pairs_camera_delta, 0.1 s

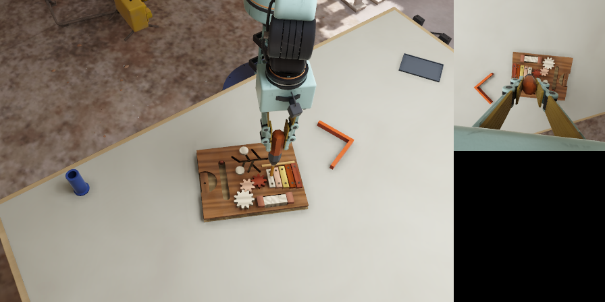R 132 -27 1061, 2 58 81, -100 8 -4, 33. Base. Camera 1103, -1 -55 -83

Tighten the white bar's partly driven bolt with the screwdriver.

position x=+1 y=+12 z=-9 rotation rx=-0.7 ry=+0.0 rz=+0.1 grip=-33
